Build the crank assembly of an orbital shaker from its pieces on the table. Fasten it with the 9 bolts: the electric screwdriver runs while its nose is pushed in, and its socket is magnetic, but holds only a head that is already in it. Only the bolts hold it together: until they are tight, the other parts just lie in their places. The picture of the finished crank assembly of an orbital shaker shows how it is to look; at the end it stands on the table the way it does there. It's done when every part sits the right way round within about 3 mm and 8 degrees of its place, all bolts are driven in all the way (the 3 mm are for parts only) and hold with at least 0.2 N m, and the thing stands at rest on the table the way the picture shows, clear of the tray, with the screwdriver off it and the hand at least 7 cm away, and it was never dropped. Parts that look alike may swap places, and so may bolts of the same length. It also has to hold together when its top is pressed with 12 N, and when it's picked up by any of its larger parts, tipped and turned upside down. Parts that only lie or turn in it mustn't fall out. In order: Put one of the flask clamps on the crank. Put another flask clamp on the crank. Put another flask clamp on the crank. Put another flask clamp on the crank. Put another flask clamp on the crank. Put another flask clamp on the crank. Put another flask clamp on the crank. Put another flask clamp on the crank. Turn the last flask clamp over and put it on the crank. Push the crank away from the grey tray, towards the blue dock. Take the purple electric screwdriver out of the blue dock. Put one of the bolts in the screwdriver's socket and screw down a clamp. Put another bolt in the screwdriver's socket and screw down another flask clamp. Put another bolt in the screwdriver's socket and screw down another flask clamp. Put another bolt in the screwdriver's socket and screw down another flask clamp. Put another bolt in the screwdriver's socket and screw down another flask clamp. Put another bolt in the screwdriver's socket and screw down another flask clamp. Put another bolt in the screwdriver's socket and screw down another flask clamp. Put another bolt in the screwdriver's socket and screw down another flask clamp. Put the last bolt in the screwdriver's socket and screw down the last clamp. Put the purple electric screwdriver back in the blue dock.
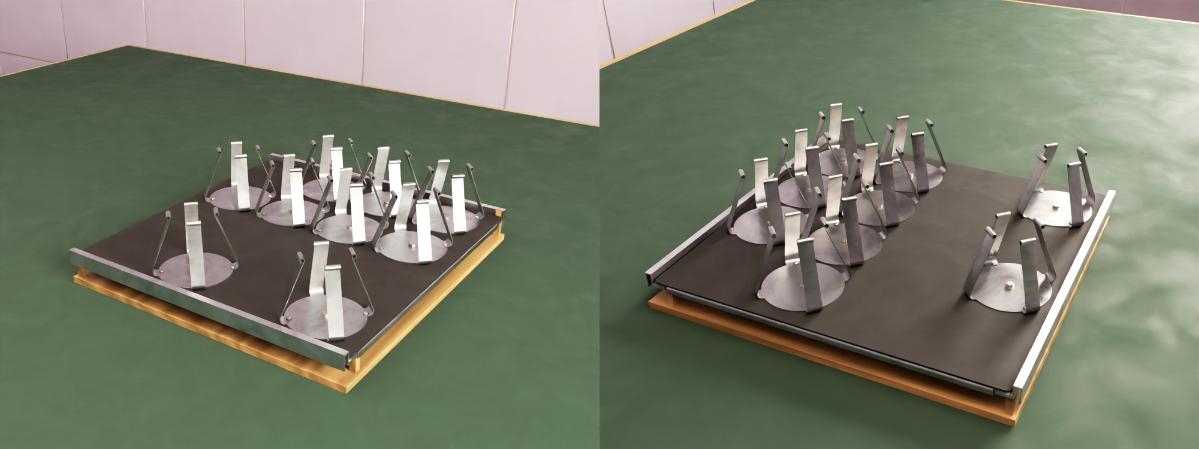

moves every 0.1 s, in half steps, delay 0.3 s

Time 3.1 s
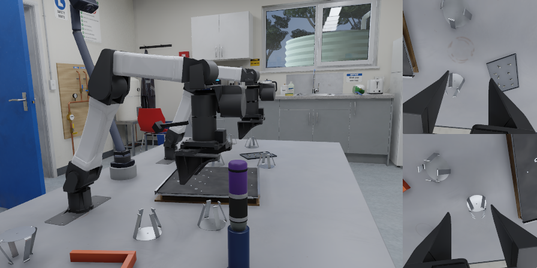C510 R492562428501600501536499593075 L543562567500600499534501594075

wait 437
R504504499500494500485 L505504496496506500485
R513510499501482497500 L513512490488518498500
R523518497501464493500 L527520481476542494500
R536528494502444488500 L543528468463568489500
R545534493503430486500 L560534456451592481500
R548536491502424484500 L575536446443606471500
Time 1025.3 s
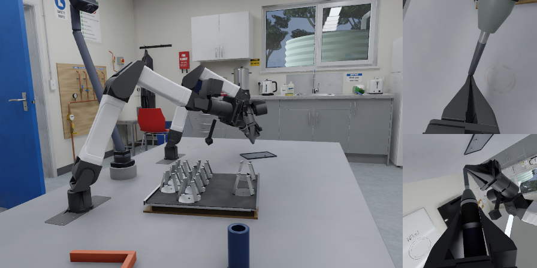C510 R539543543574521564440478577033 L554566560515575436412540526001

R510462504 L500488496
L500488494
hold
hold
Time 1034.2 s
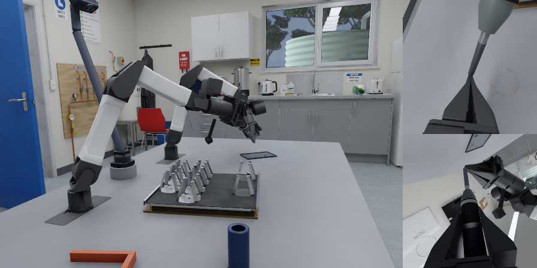C510 R540542543576521562443475578033 L555565560519573434413543522000

hold
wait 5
L496492495496500501516
hold
hold
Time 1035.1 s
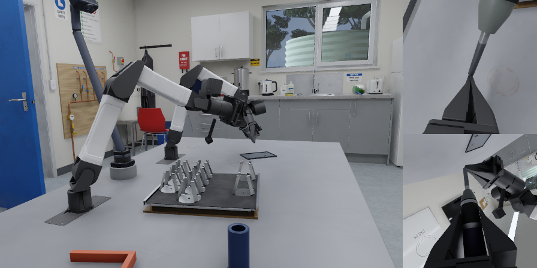C510 R540542543576520562443475578033 L555565560519573434413543522000

hold
L497496497
hold
L498500501
R507464506 L500508506501500502500
R503462503 L505518513503500503500
R499458498506498489500 L513526521505502502500
R492454490503498492500 L517526526
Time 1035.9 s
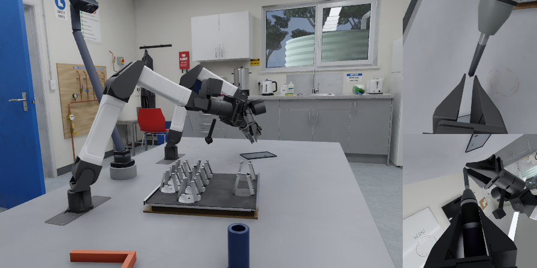C510 R540542543576520562443475578033 L555565560519572434413543522016

R483446479501502497500 L515516526506502500500
R474446467496508510500 L506492521
R461454447485518527500 L499458513502502499500
R444470425477528544500 L493430505
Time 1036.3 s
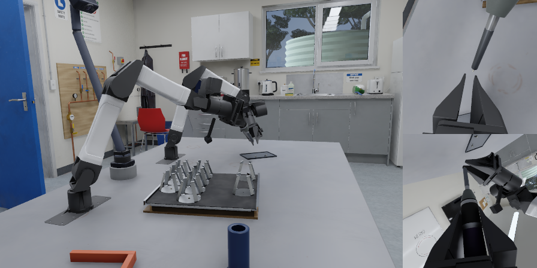C510 R540540541576521562443475579033 L557567562519573435412542522016

R421488400467536556500 L488408503500502500500
R400506385461540563500 L482410503504508499496
R385516374456540567500 L476438505513520495500
R378516372454540564500 L471474509522534489500
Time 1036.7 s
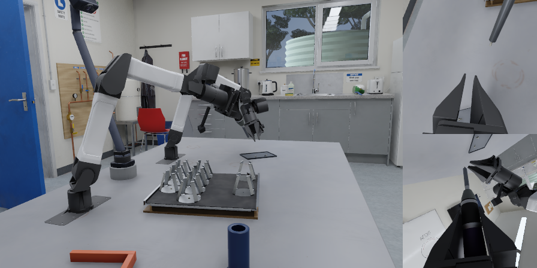C510 R534533535577532556450475583033 L559561564521573435413544523016

R375508371455536559500 L468512517532552478500
R377506375458532551500 L468542523540568471500
R386504386461528543500 L470556527543580463500
R399512405468524534500 L475560534546588458500
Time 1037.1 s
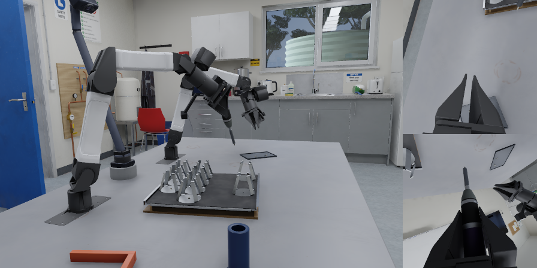C510 R521532521571561535471480594033 L559551564520575437418549531012

R429524431477518522500 L478562541546592458500
R456536455485514510500 L484562547544594459500
R480548476493510503500 L491560553543598461500
R498548490 L496558555542600464500
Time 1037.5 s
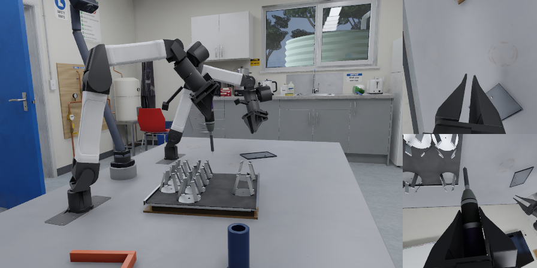C510 R505533506560579515485492599033 L556557567514583446443551564012

R513540501 L502550559540602465500
R523528508 L505546561539604469500
R526516511 L509540559538604472500
R526504511 L510538558537606474500
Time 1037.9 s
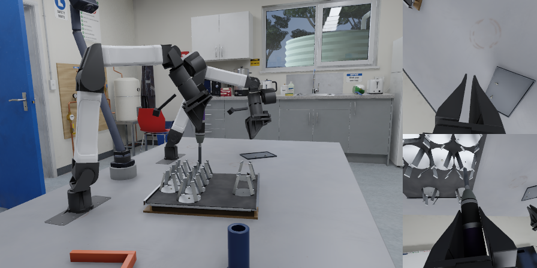C510 R498542501552585507489499599033 L555565572509590457485544589012

L514532557536606477500
L518528555536608481500
L525522552535610484500
L531518550533608487500
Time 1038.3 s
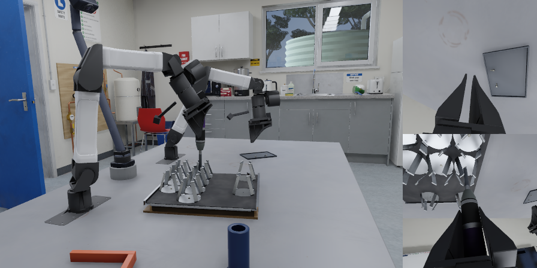C510 R499547501553584507489498599033 L557570578504595469533528590012

L532516548532606489500
L532518543529596493500
L528526536524580495500
L522532528518560497500
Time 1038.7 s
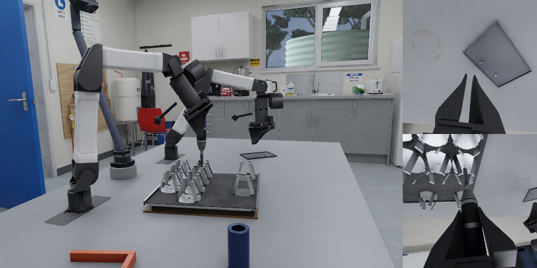C510 R500547502554584508489497599033 L561574584501598483573511567012

L515538520512540497500
L510542513
L509544507
L510540503
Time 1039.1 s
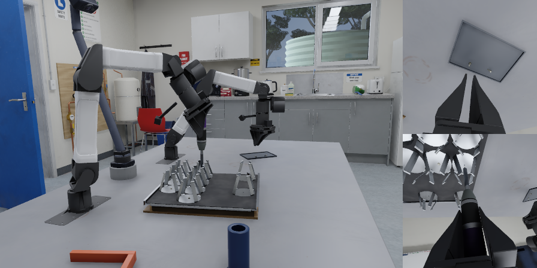C510 R500547502554584508489497599033 L563577588499600493592504538012

L511534500
L511526500
hold
hold
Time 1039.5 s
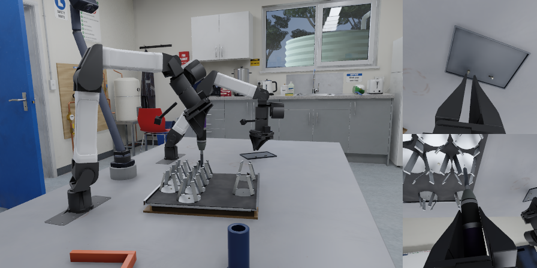C510 R500547502554584508489497599033 L563583589498600495595504532012

hold
hold
hold
hold
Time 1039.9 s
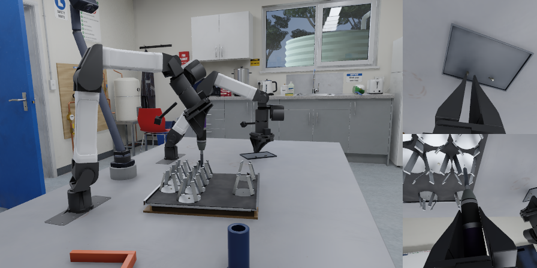C510 R500547502554584508489497599033 L564585589499600495595502532012

hold
hold
hold
hold
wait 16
